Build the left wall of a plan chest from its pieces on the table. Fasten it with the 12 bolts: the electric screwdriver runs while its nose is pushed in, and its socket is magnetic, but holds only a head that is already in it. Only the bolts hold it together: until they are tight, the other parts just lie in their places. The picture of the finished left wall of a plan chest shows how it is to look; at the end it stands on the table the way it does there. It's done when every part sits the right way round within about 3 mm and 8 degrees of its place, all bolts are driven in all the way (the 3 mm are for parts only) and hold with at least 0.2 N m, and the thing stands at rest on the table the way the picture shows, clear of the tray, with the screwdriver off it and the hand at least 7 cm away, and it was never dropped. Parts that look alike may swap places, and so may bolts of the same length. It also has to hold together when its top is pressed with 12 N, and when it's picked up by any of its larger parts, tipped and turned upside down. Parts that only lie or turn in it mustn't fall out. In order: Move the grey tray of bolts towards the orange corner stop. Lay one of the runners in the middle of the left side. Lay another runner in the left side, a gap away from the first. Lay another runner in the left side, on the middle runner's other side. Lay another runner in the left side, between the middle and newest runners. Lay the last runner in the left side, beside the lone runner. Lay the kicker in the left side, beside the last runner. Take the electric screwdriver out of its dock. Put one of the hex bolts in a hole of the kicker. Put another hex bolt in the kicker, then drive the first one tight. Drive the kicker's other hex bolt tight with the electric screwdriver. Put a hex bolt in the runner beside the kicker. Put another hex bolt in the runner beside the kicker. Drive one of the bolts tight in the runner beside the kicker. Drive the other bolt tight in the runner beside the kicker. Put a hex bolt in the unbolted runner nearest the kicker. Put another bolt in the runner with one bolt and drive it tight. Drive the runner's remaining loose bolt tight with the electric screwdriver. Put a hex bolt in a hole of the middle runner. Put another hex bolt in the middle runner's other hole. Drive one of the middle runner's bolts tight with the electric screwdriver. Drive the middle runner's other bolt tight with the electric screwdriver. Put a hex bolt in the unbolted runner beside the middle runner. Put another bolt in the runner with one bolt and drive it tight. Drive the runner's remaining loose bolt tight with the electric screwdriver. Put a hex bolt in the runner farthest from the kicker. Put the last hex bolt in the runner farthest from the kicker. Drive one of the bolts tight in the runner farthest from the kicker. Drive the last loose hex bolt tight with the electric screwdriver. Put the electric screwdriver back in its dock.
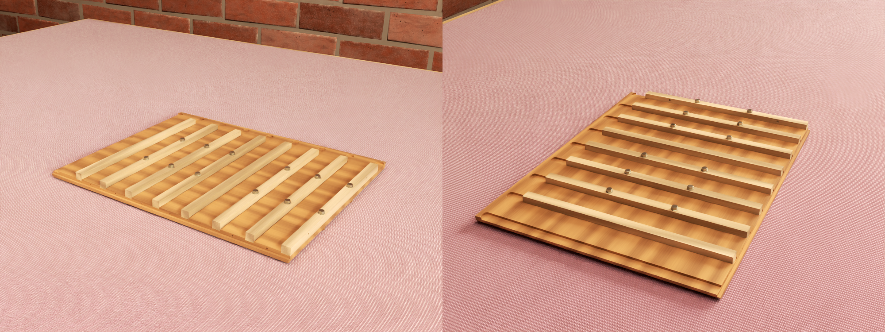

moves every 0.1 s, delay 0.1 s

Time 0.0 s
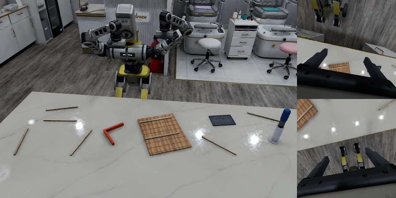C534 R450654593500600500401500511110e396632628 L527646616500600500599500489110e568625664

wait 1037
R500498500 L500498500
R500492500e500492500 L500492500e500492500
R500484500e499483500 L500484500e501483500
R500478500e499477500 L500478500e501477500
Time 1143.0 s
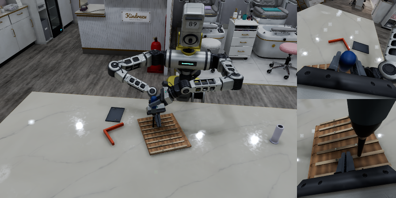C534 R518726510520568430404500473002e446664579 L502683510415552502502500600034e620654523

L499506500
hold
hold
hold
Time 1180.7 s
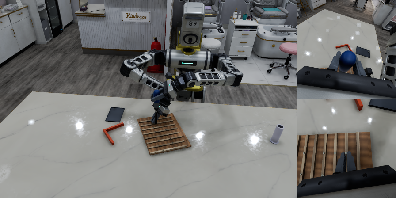C534 R507726520452584476455500589006e471649552 L505664496415553500500500600034e618648524

hold
hold
hold
hold
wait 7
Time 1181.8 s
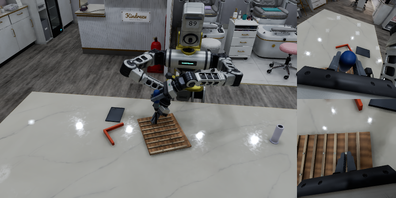C534 R507726520452584476455500589006e471649552 L505664496415553500500500600034e618648524

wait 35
R500501499502500500500
R500502499503500500500
hold
R500501500501500500514
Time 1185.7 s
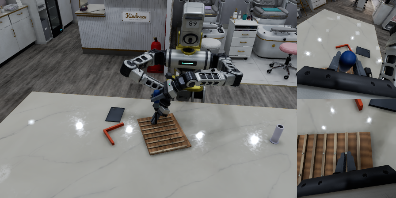C534 R507726520452585478455497589006e471649551 L505664496415553500500500600034e618648524

R500500500500500500508
hold
hold
hold
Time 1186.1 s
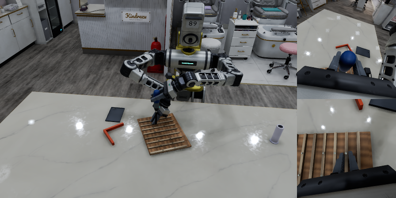C534 R507726520452585478455497589014e471649551 L505664496415553500500500600034e618648524

hold
hold
R500498500
R500495501
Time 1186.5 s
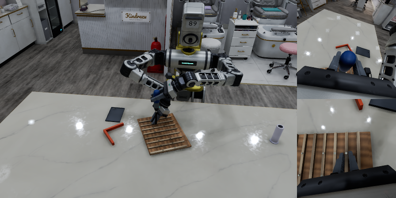C534 R507726520452585478455497589014e471649552 L505664496415553500500500600034e618648524

R501490501
R499486502500501498500
R495486506500501495500
R488487509500502491500
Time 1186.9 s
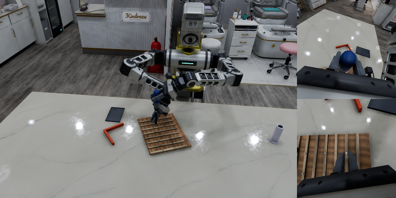C534 R507722521454586479455498589014e468646554 L506664496415553500500500600034e618648524

R480491513500503486500
R473495518500504482500
R467499520500505478500
R463502521501506476500
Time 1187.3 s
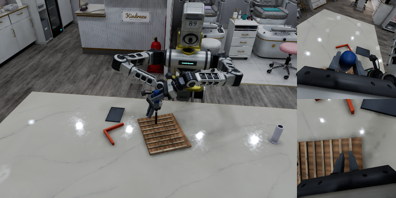C534 R499718526470593480459506591014e454647568 L505664496415553500500500600034e618649524

R461504523502506476500
R462504523503506476500
R464503523503507476500
R466501523504506477500
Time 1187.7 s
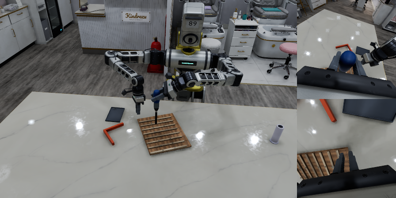C534 R483720535504599484472516595014e438655602 L505664496415553500500500600034e618649524

R466500522505505477500
R466500522506505477500
R466501524507505478500
R466501525508505478500
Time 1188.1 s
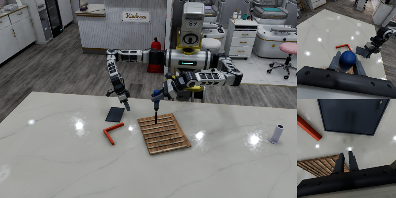C534 R466720546541591490489516598014e438660624 L505664496415553500500500600034e618648524

R466499524508504479500
R466499523508503480500
R471502521507503483500
R477507517506502486500
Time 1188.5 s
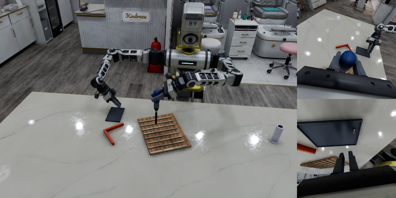C534 R452720556564576496497507600014e438660625 L505664496415553500500500600034e618648524

R483510512505501490500
R487512508504501494500
R493511505502501497500
R499509502
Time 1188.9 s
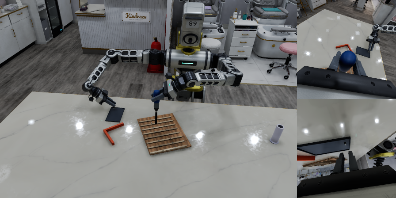C534 R444724562577564499501500600014e437660618 L505664496415553500500500600034e618648524

R501507501
R501504500
hold
hold
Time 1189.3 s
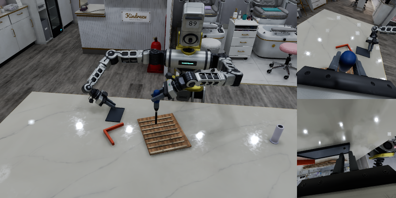C534 R444727562577564499501500600014e437661617 L505664496415553500500500600034e618648524

hold
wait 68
R499500500500499500500
R499503500500498500500
R498505499500497500500
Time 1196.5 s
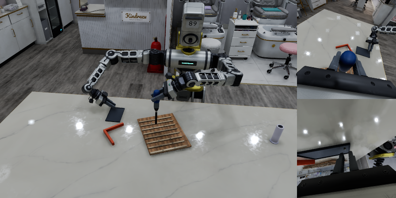C534 R443727562577564500500500600014e437661616 L505664496415553500500500600034e618648524

R499505499
R499505500
R499503499
R500501497500500500495
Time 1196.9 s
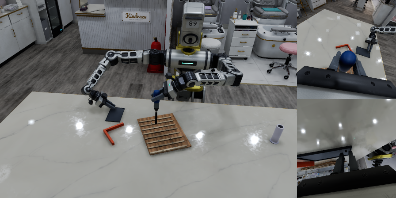C534 R443729562577564502498500600014e437661614 L505664496415553500500500600034e618648524

hold
hold
hold
hold
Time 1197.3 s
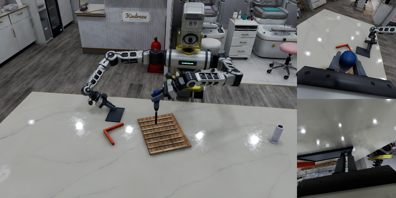C534 R443729561577564502498500600008e437661613 L505664496415553500500500600034e618648524

R500501500
R500503500
hold
R500501500499500500492
hold
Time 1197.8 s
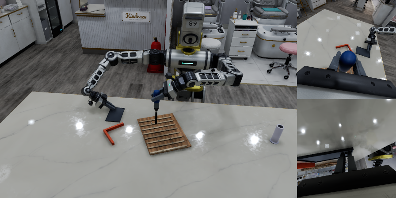C534 R443730561577564502498500600008e437661613 L505664496415553500500500600034e618648524

hold
hold
R500500500
R500498500
R500494500
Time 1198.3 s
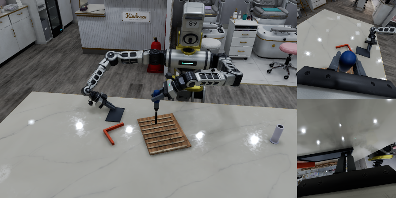C534 R443730561577564501498500600006e437661613 L505664496415553500500500600034e618648524

R502488499499499500500
R504484497497498501500
R510483494493497503500
R516484490489495504500
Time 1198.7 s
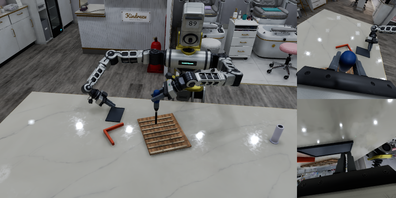C534 R444724560576565501496504600006e437660616 L505664496415553500500500600034e618648524

R523486485484492506500
R529490481480489508500
R534494478478487510500
R536497477476486511500
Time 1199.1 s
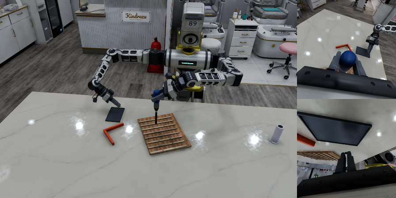C534 R457719552567573492477531592006e438660624 L505664496415553500500500600034e617648524

R537499478476485512500
R537500479477484513500
R538501479478484514500
R539501479478484515500
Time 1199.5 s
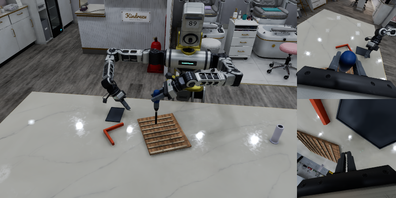C534 R472719543557580481453551572006e438660625 L505664496415553500500500600034e617648524

R539500481479483516500
R538501483481483517500
R538501485482483517500
R538501485483482518500e499494470
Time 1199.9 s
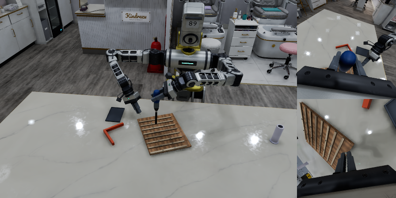C534 R491720534542585467422552534006e437659616 L505664496415553500500500600034e617648524

R538499485484482519500
R538498485485482520500e504490455
R537499486486482521500e508490448 Le500504500
R536499488487483521500
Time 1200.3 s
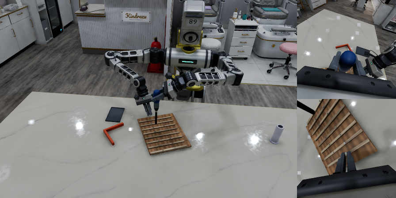C534 R508719528527586457405530500006e439655596 L505664496415553500500500600034e618648524

R531500491489485519500
R527501494491486516500e519494455
R521506496493490513500
R515509497496493509500
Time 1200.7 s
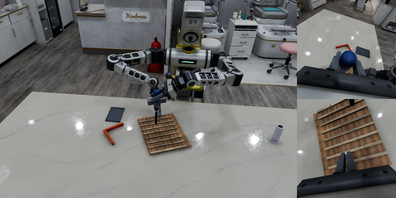C534 R520720525515585449403503478006e447653577 L505664496415553500500500600034e618647524

R507509499498496505500
R502506500
R500504501
R500503501
